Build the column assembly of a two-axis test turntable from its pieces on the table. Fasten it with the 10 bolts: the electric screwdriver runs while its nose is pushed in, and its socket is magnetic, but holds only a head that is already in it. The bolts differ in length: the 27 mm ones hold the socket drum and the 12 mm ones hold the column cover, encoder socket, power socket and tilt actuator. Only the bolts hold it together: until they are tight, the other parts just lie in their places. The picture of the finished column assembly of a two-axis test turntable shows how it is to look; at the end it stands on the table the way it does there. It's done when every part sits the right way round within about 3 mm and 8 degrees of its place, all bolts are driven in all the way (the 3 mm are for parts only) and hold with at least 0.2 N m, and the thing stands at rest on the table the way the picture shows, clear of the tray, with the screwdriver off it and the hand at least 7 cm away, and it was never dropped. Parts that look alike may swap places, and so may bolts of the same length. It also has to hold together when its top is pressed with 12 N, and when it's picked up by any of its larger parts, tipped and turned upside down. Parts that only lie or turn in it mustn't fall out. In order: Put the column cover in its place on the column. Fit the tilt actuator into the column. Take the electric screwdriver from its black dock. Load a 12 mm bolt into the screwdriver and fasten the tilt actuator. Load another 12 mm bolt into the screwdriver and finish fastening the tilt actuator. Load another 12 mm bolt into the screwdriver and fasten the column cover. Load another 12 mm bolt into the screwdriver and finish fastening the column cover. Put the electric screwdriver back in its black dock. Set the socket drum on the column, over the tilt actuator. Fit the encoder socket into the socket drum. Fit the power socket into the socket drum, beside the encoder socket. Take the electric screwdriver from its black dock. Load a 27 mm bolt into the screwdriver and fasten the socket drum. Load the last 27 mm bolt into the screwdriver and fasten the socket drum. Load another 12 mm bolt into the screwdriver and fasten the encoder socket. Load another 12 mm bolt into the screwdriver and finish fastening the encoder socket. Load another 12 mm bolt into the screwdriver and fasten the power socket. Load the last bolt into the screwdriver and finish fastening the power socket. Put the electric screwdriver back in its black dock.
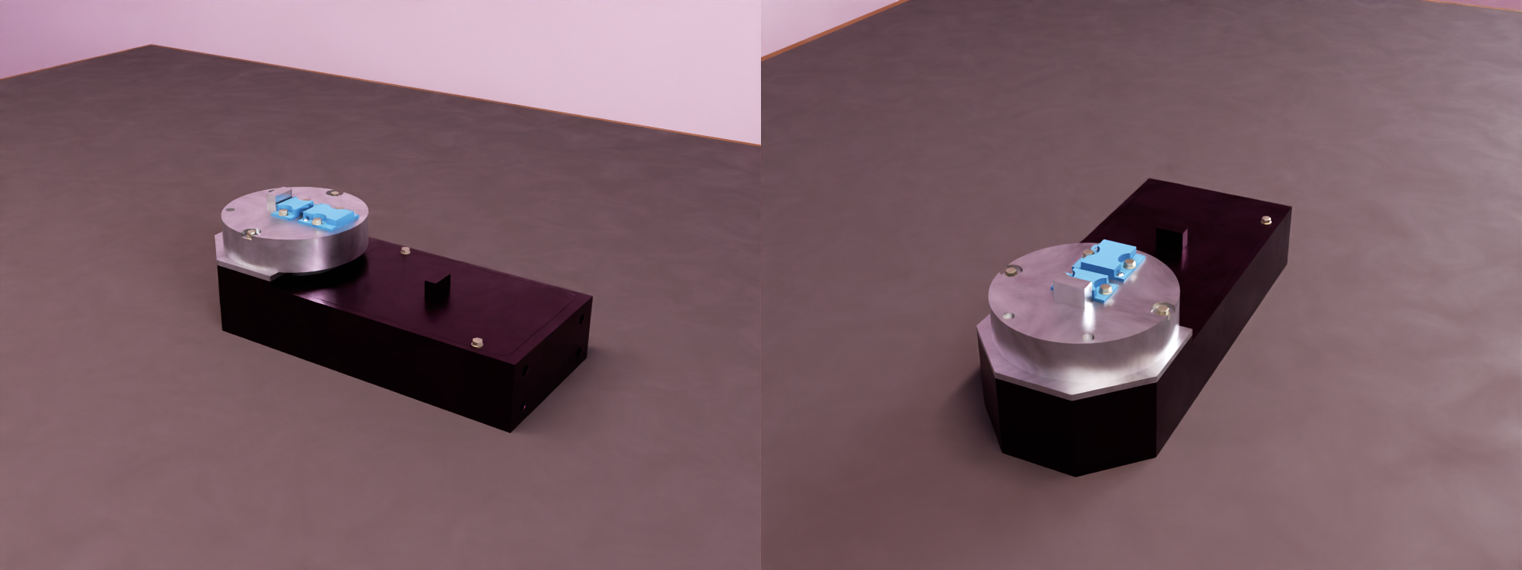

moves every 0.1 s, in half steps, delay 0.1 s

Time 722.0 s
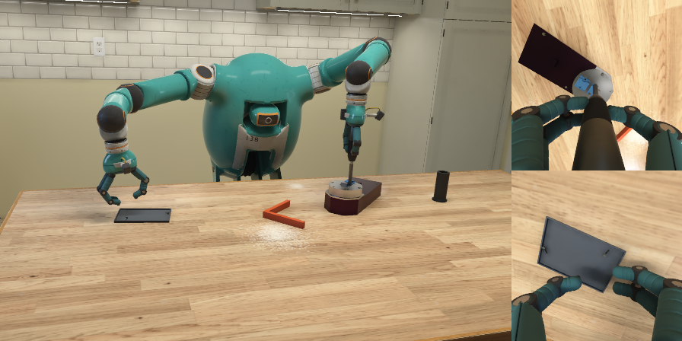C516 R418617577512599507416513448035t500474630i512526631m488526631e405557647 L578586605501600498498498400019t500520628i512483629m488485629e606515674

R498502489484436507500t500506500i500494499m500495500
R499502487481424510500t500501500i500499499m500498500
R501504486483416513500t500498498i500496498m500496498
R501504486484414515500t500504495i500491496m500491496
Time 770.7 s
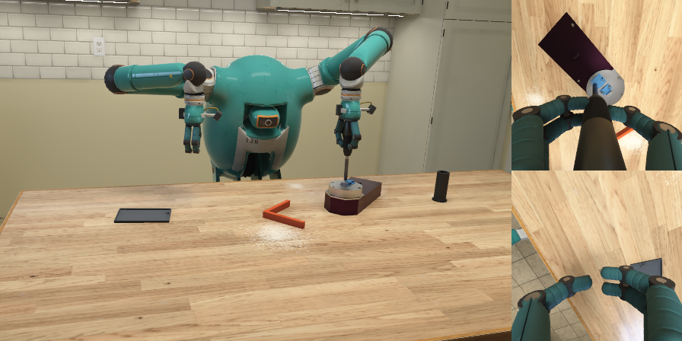C516 R460592617500600500489500401011t500485629i512513631m488514631e397543655 L576584614502600497523497403019t500520629i512483629m488486630e608506680

R480540451499554506500 L502512500
R472550439497570505500 Li500513494
R469554434494576507500 L502512500
R468556430494580509500
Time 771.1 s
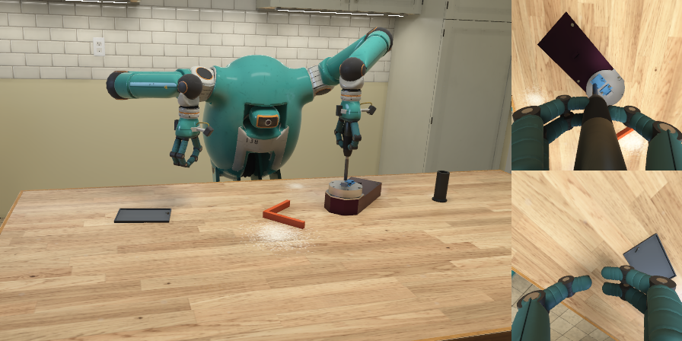C516 R455601606496600500447498415012t500485629i512514631m488514631e399547652 L576584614502600497523497403019t500520629i512483629m488486629e608507680

R470556428492580509500 L502512500
R472556431492578507500 L502514500
R473554433491574506500
R476552442490564508500e529522480 L502512502
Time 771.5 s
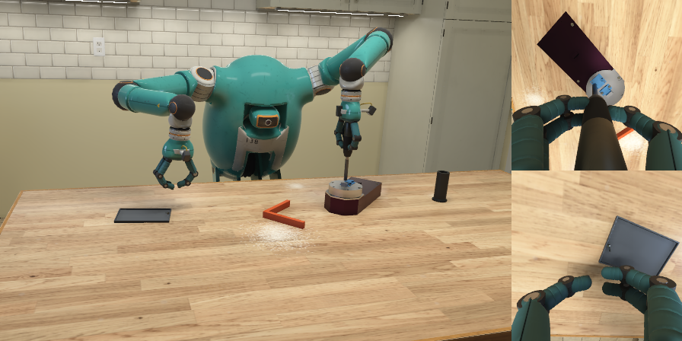C516 R448613591490600500409491460012t500485629i512514631m488514631e404555647 L576584614502600497523496403019t500520628i512483629m488486629e608507680

R483546457492548507500
R489536473493530503500
R494532489 L502514500
R499524496
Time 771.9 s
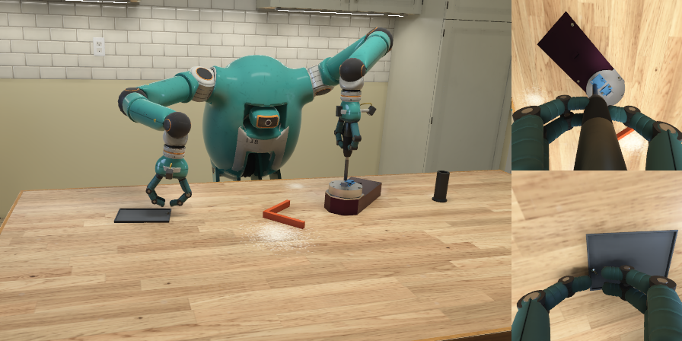C516 R445623583487599500401487491012t500485629i512514631m488514631e410560644 L576585614502600497523497403019t500520628i512483629m488486629e608507680

R500516500
R502508500500500500500
hold
hold
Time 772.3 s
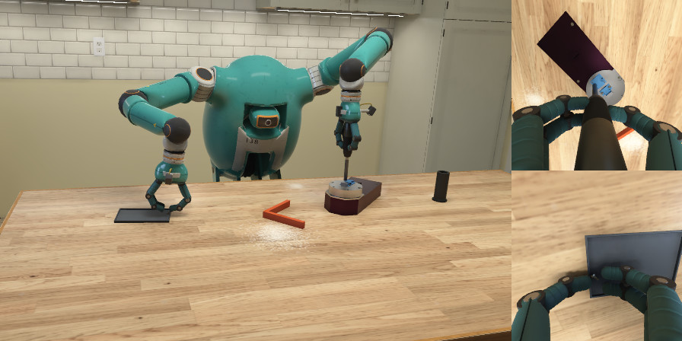C516 R445626583487599499401487491012t500485629i512514631m488514631e410561644 L576585614502600497523496403019t500520628i512483629m488486629e608507680

R500500498
hold
hold
R500504500 L502514502i500512495
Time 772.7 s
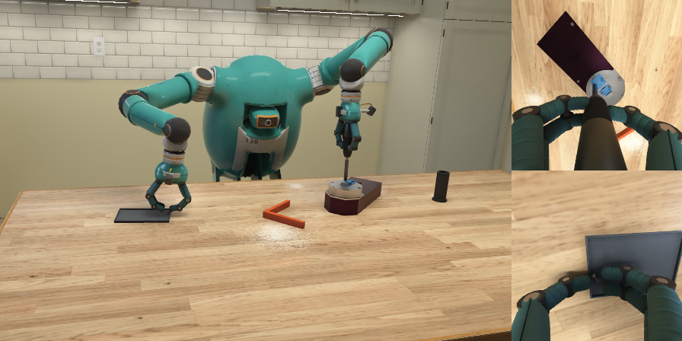C516 R445626583487599499401487491012t500485629i512514631m488514631e410561644 L576585614502600497523497403019t500520628i512483629m488486629e608507680

R500508500
R500508500
R500506498
R502504498
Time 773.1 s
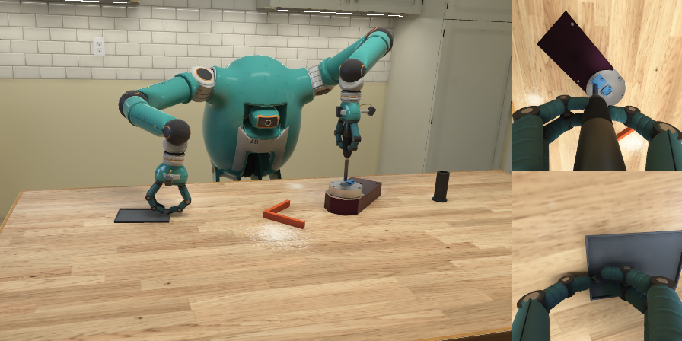C516 R445627583487599499401487491012t500485629i512514631m488514631e410562644 L576585614502600497523496403019t500520628i512483629m488486629e608507680

R500502500
R496500499
R492500498 L502514500
R490500498
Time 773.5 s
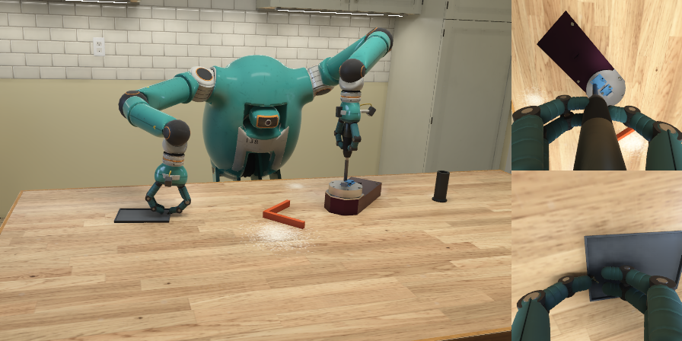C516 R444627583487599499401487491012t500485629i512514631m488514631e410562644 L576585614502600497523496403019t500520628i512483629m488486629e608507680

R488500497
R488502497
R490502498
R490500498
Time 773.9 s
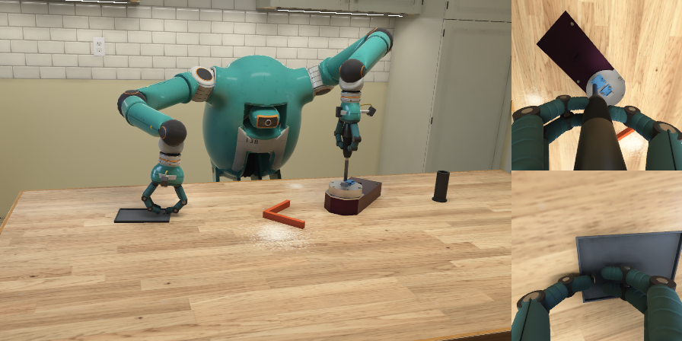C516 R442627582487599499401487491012t500485629i512514631m488514631e409562645 L576585614502600497523496403019t500520628i512483629m488486629e608507680

R490500500
R492502500
R496500499 L502514500t500486493
R500490498
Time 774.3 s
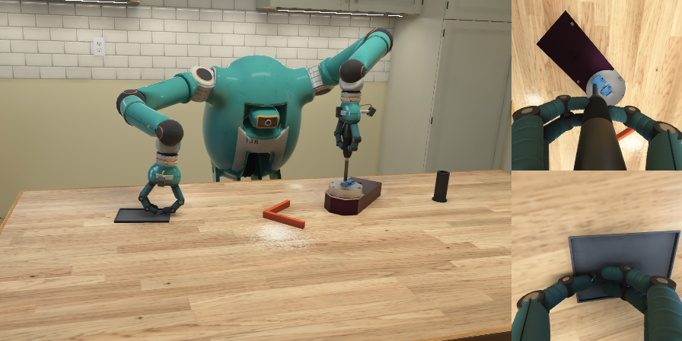C516 R440628582487599499401487491012t500485629i512514631m488514631e408561645 L576585614502600497523497403019t500520628i512483629m488486629e608507680

R504480499t500495500i500505500m500505500 Lt500487493
R504472499t500487501i500513500m500513500
R502466498t500487500i500513500m500513500
R502466498
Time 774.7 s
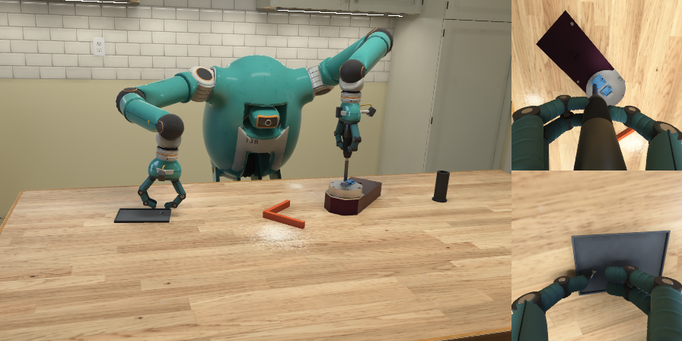C516 R440623582487599499401487491027t500477630i512521631m488521631e408560645 L576585614502600497523497403019t500520628i512483629m488486629e608507680

R500472500 L502514500
R500484500
hold
hold
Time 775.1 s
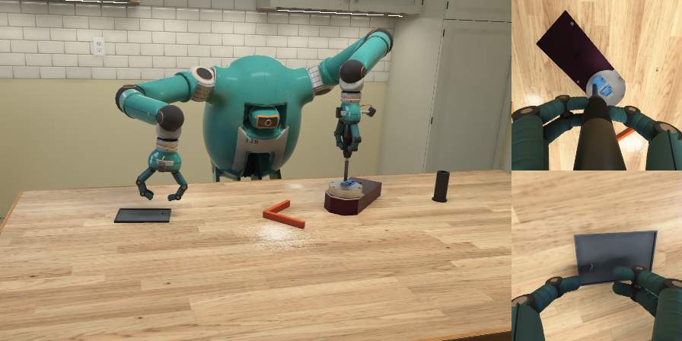C516 R440617582487599499401487491039t500471629i512528631m488528631e407558645 L576586614502600497523497403019t500520628i512482629m488486629e608507680

hold
hold
hold
hold
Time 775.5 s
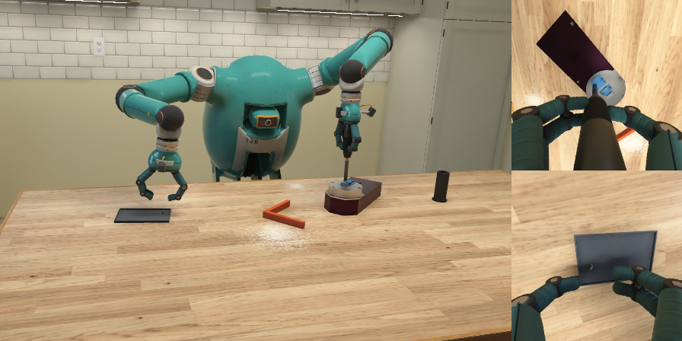C516 R440617582487599499401487491040t500471629i512528631m488528631e407558645 L576586614502600497523497403019t500520628i512482629m488486629e608507680

hold
hold
hold
hold
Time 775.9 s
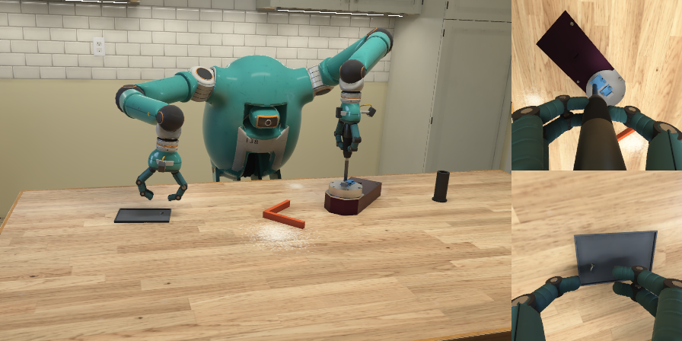C516 R440617582487599499401487491040t500471629i512528631m488528631e407558645 L576586614502600497523497403019t500520628i512482629m488486629e608507680

hold
hold
hold
hold
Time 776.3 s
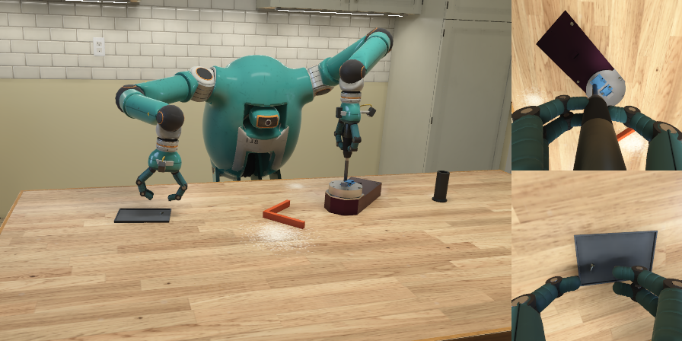C516 R440617582487599499401487491040t500471629i512528631m488528631e407558645 L576586614502600497523497403019t500520628i512482629m488486629e608507680

hold
hold
hold
hold
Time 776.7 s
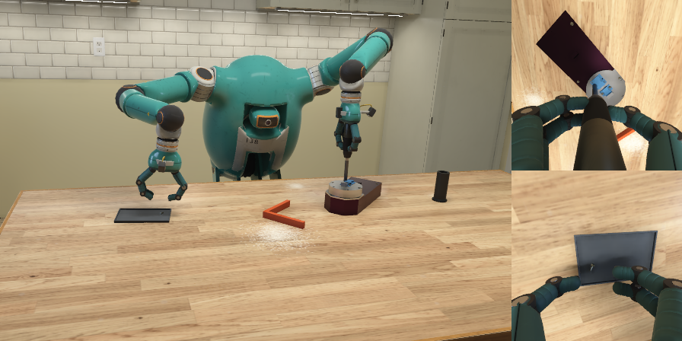C516 R440617582487599499401487491040t500471629i512528631m488528631e407558645 L576586614502600497523497403019t500520628i512482629m488486629e608507680

hold
hold
hold
hold
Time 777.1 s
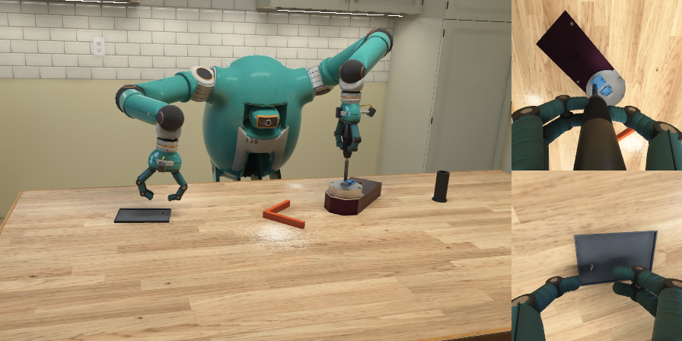C516 R440617582487599499401487491040t500471629i512528631m488528631e407558645 L576586614502600497523497403019t500520628i512482629m488486629e608507680

hold
hold
hold
hold
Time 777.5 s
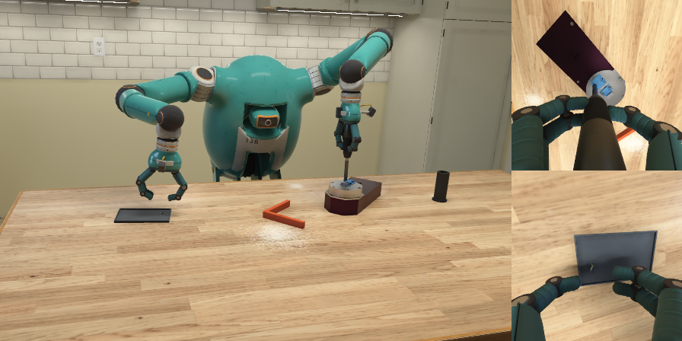C516 R440617582487599499401487491040t500471629i512528631m488528631e407558645 L576586614502600497523497403019t500520628i512482629m488486629e608507680

hold
hold
hold
hold
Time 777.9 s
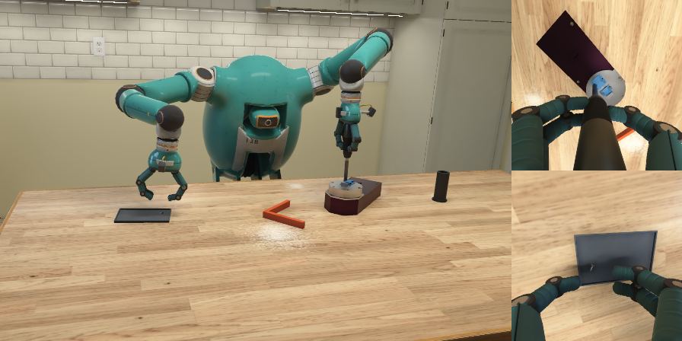C516 R440617582487599499401487491040t500471629i512528631m488528631e407558645 L576586614502600497523497403019t500520628i512482629m488486629e608507680

hold
hold
hold
R500500498500496500500t500508500i500493500m500493500
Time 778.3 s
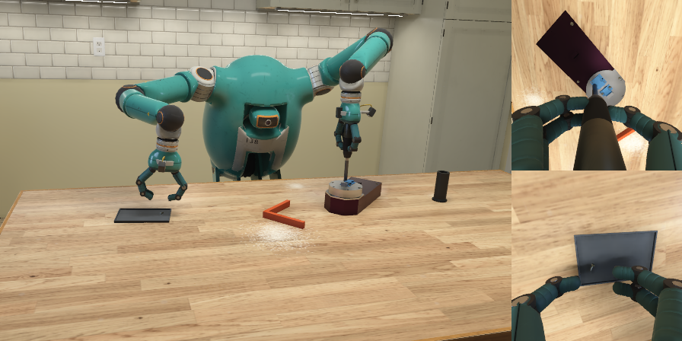C516 R440617582487599499401487491040t500471629i512528631m488528631e407558645 L576586614502600497523497403019t500520628i512482629m488486629e608507680

R500500498502482500500t500513500i500488500m500488500
R500502500506462499500t500512500i500488500m500488500
R502502500509438496500t500508500i500495500m500494500
R502502500511420496500t500501500i500498500e498490502
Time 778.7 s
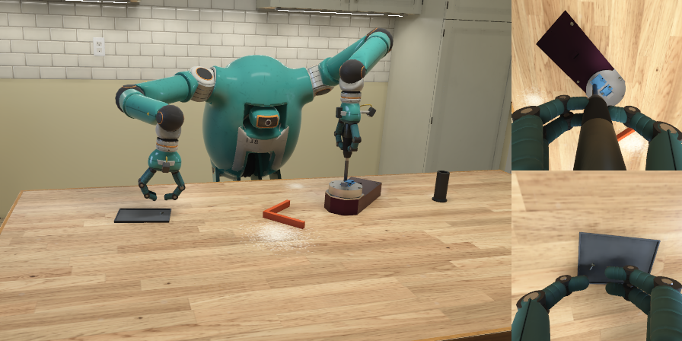C516 R440618582488599499405488470017t500483630i512517631m488517631e407558645 L576586614502600497523497403019t500520628i512482629m488486629e608507680

R500502498511410496500t500496499i500497499m500497499
R502502498511406494500t500502496i500491496m500491496 L502514500
R502504500511406494500t500510493i500487494m500487494
R502500500509406494500t500512494i500488495m500488495
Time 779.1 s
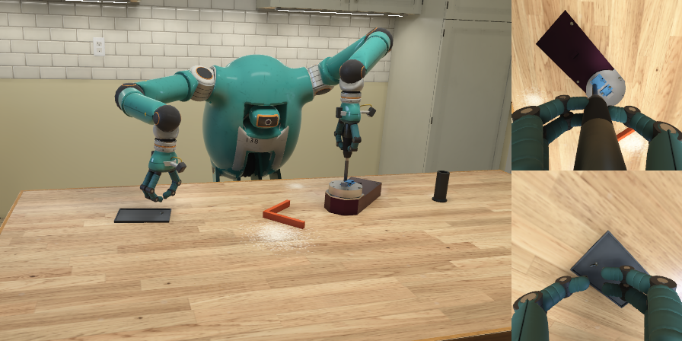C516 R441618583491600501446496416011t500484627i512511629m488512629e407556646 L576586614502600497523497403019t500520628i512482629m488486629e608507680

R502500500509404494500t500508497i500494498m500494498
R500502498508404493500t500495506i500508505m500508505
R502502498508404493500t500493506i500510505m500510505e500494500
R502502498506404493500
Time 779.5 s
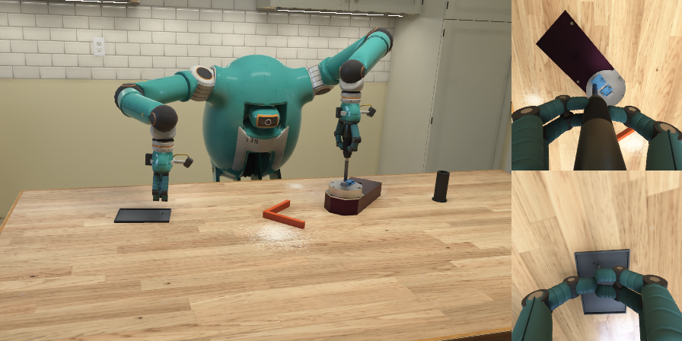C516 R441618583496600502516503401001t500490627i512508628m488508628e406557646 L576586614502600497523497403019t500520628i512482629m488486629e608507680

R502502498506404493500
R502504500506404493500
R502502500504404491500
R502500498502404490500
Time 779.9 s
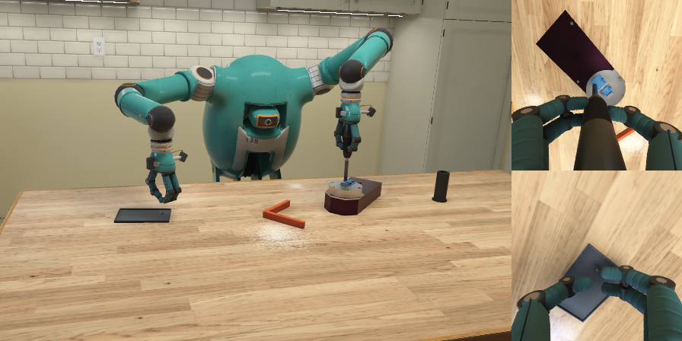C516 R442618583499600504578503438010t500486629i512513630m488513630e407556646 L576586614502600497523497403019t500520628i512482629m488486629e608507680

R502500498500404490500 Li500513496
R502502500500404490500e498496500
R500502500500404490500
R502502500498404491500
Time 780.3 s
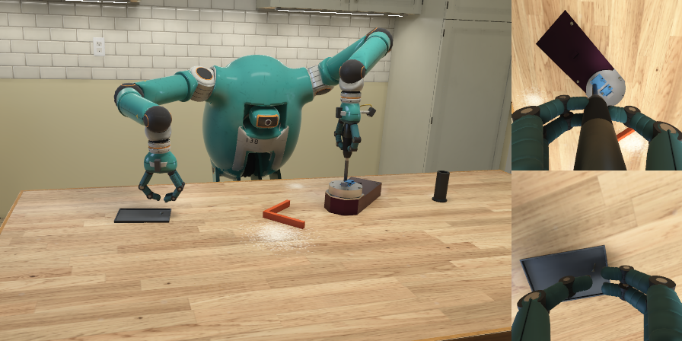C516 R442618583504600506600496506010t500486629i512513630m488513630e406556646 L576586614502600497522497403019t500520628i512482629m488486629e608507680

R502502498496406489500
R502502498496404489500
R502502500496404489500
R502504500494406489500e500498500
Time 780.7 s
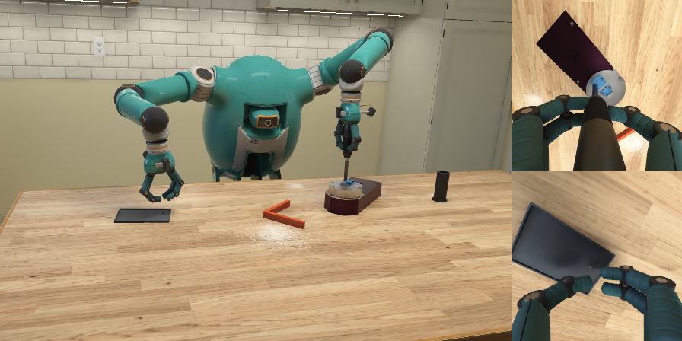C516 R443619583508599507570490571010t500486629i512513630m488513630e406557646 L576586614502600497523497403019t500520628i512482629m488486629e608507680

R502504500494408489500
R500506498494420491500
R502518500495440493500 L502516500
R500522498497462495500
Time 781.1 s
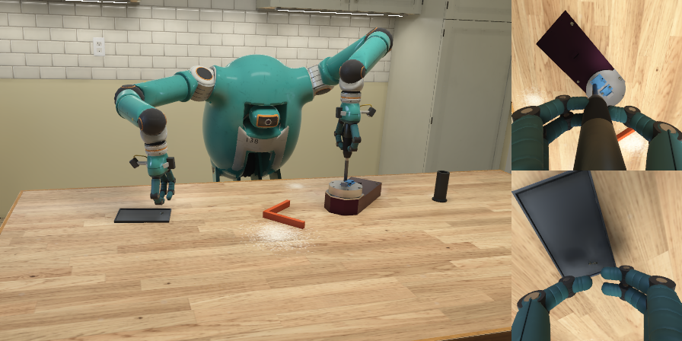C516 R443620583511599509513490599010t500486629i512513630m488513630e406558646 L576586614502600497523497403019t500520628i512482629m488486629e608507680

R500528498498484498500
R500528498
R500522498500500500500 L502514502
R502512498
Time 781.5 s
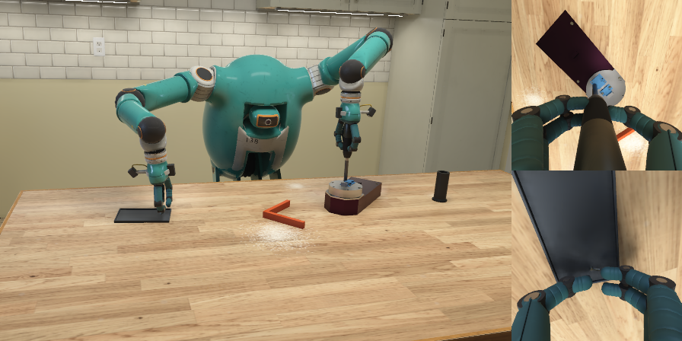C516 R443625583511599509501491600010t500486629i512513630m488513630e407561646 L576586614502600497523497403019t500520628i512482629m488486629e608507680

hold
R500502500
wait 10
Lt500487494
hold
hold
hold
hold
hold
hold
hold
hold
hold
R500506498
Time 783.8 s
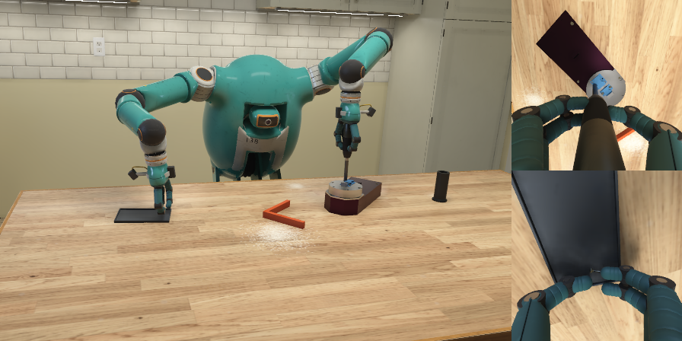C516 R443626583511599509501491600010t500486629i512513630m488513630e407561646 L576586614502600497522496403019t500520628i512482629m488486629e608507680

R500512498500502500500
R500514498
R500510498500502500500
R500506500
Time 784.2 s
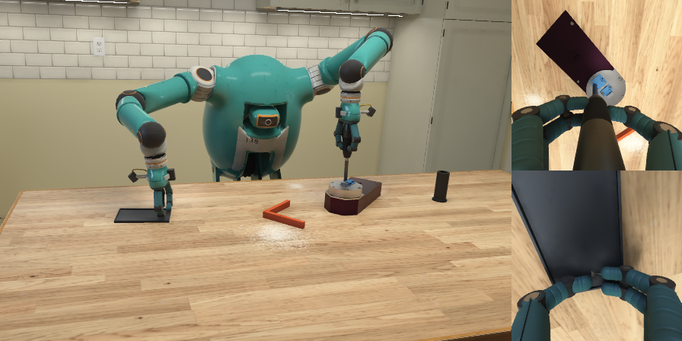C516 R443629583511599509502491600010t500486629i512513630m488513630e407562646 L576586614502600497522496403019t500520628i512482629m488486629e608507680

R500504500
hold
Rt500499501
Rt500501501m500500501
Rt500502500i500499500
R500504498500500500500t500504499i500498499m500498499
Rt500505498i500496499m500497499
Rt500504498m500496499
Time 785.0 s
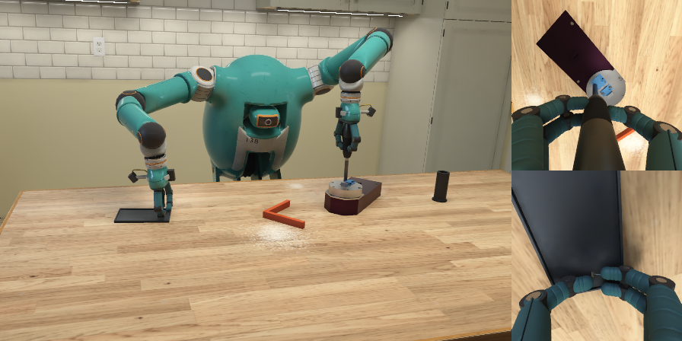C516 R443629583512599508502491600008t500488629i512513630m488513630e407562646 L576586614502600497522496403019t500520628i512482629m488486629e608507680

Rt500503498i500497499m500497499
Rt500502499i500498499m500497499
Rt500501500m500499500
Rt500502500i500498500m500498500
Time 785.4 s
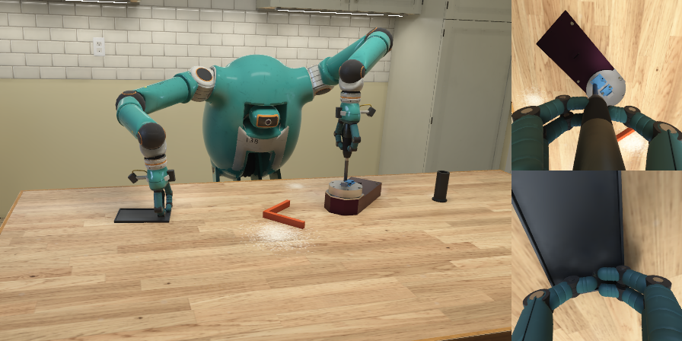C516 R443629583512599508502491600000t500492627i512509629m488509629e407562646 L576586614502600497522496403019t500520628i512482629m488486629e608507680

Lm500509496
Rt500500501m500500501
Rt500500501m500500501
hold
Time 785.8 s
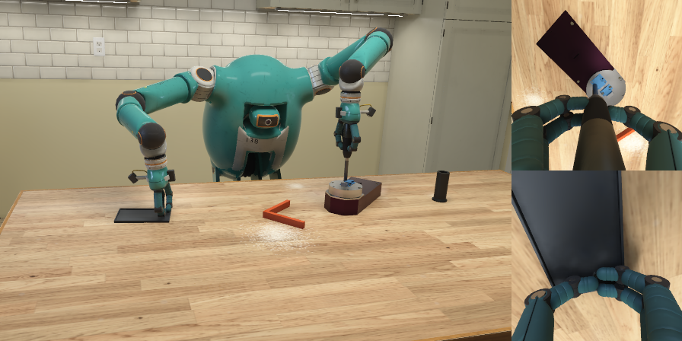C516 R443629583512599508502491600000t500493627i512508629m488508629e407562646 L576586614502600497522496403019t500520628i512482629m488486629e608507680

hold
R500502500t500501500m500499500
Ri500499500
hold
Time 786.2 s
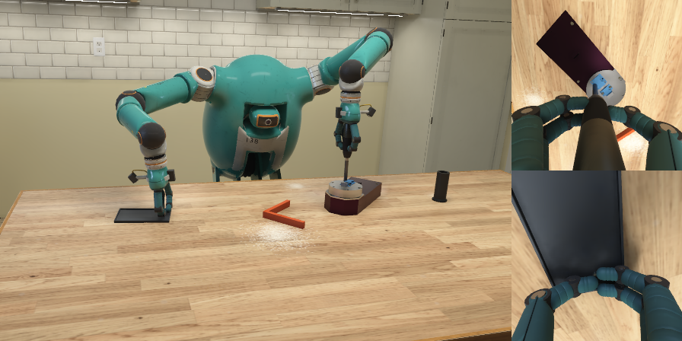C516 R443629583512599508502492600000t500493628i512508629m488507629e407562646 L576586614502600497522496403019t500520628i512482629m488486629e608507680

hold
R500500498
hold
hold
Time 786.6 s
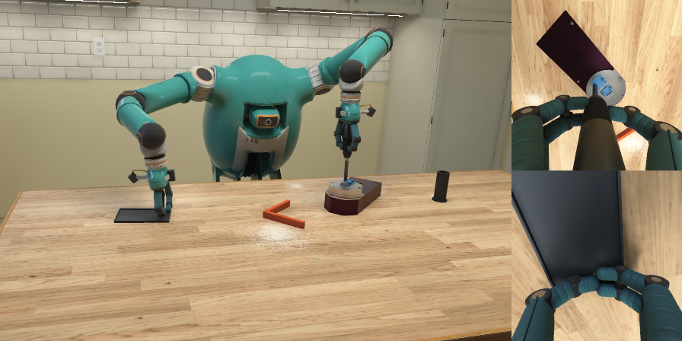C516 R443629583512599508502491600000t500494628i512508629m488507629e407562646 L576586614502600497522496403019t500520628i512482629m488486629e608507680

hold
hold
Ri500499500
hold
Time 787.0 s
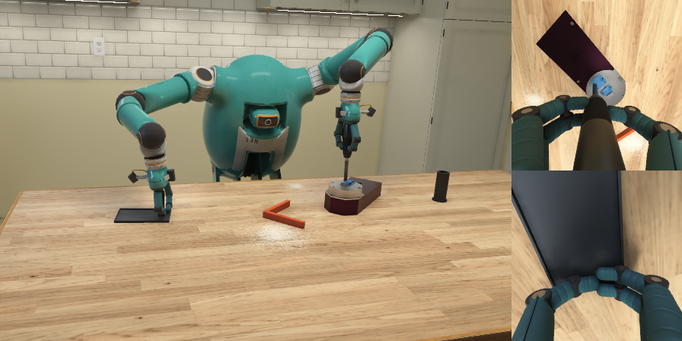C516 R443629583512599508502491600000t500494628i512508629m488507629e407562646 L576586614502600497522496403019t500520628i512482629m488486629e608507680

hold
R500500500t500501500
R500498500i500499500
R500496500i500499500m500499500
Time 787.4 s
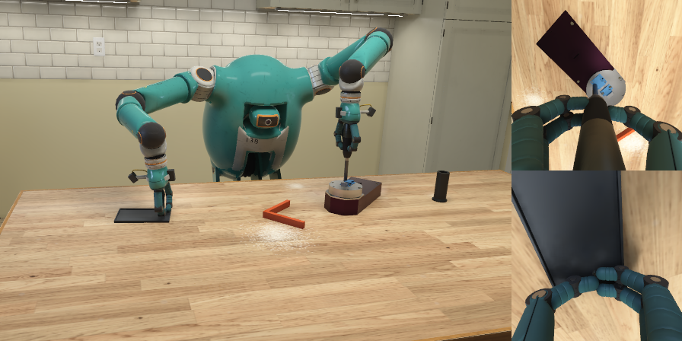C516 R443629583512599508502492600000t500494628i512507630m488507629e407562646 L576586614502600497522496403019t500520628i512482629m488486629e608507680

R500494498t500501500i500498500
R500490498
R500490498
R500492500
